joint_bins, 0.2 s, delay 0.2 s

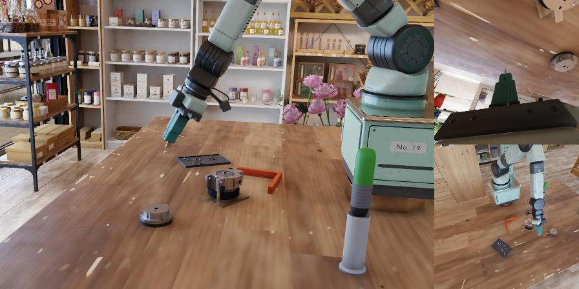R joints -21 44 -13 111 -68 -5 49, 548 63 147, 46 4 -89, -49 84 -22, 1. Camera 312 1167 430, 10 -96 -26, -99 -11 3

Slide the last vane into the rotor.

120 126 129 132 154 149 151 1
